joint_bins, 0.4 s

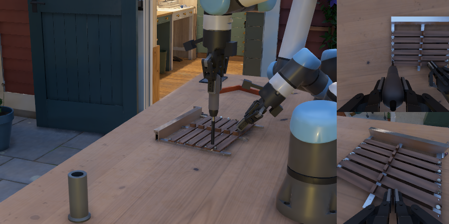R joints 56 26 139 198 115 -146, 308 1 38, 62 17 -76, 26 -97 -1, 6. L joints 18 -16 125 109 90 10, 357 183 204, 0 1 -100, -14 -99 -1, 34. Camera 13 1418 513, 35 -89 -29, -93 -37 1

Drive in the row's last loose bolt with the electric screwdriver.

128 128 128 128 128 128 24 128 128 128 128 128 128 72
